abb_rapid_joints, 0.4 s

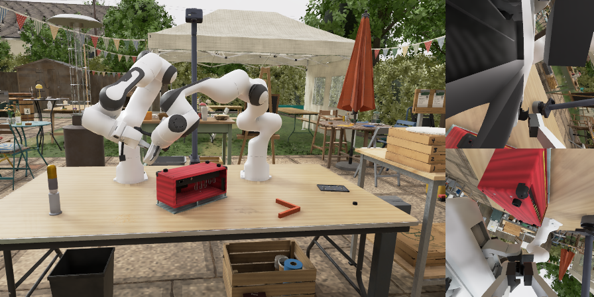R joints -72 -34 63 153 80 101 11, 417 -231 1026, -5 89 -46, -91 -23 -35, 9. L joints 19 43 32 83 38 83 -63, 418 -203 1024, -80 -40 -45, -59 34 74, 21. Camera 1767 -81 1281, -97 14 -19, 13 99 2
T_ROB_R: MoveAbsJ [-71.9,-33.7,62.7,153.4,79.7,100.9,11.5], vmax, fine, tool0;
T_ROB_R: g_MoveTo 9.2;
T_ROB_L: MoveAbsJ [19.4,43.2,32.1,83.0,38.1,83.0,-63.5], vmax, fine, tool0;
T_ROB_L: g_MoveTo 21.2;

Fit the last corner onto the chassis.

T_ROB_R: MoveAbsJ [-73.1,-33.4,61.5,152.9,77.7,101.9,11.1], vmax, fine, tool0;
T_ROB_R: g_MoveTo 9.6;
T_ROB_L: MoveAbsJ [18.6,42.8,31.9,82.5,37.6,84.0,-64.0], vmax, fine, tool0;
T_ROB_L: g_MoveTo 19.2;
